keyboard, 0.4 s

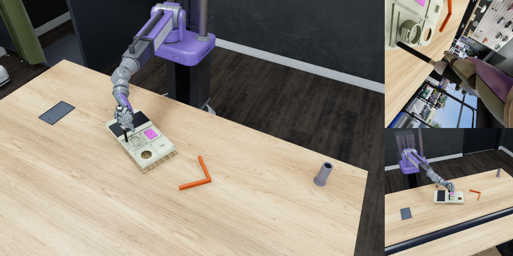R -291 837 835, -49 29 -82, 87 6 -50, 0, tips 65 95 79, 21 44 87, 5 36 82, -11 35 78, -27 40 74. Base. Camera 1021, 1 71 71, 100 -1 0

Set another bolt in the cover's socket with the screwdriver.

> a18 f2 w7 k3 l8
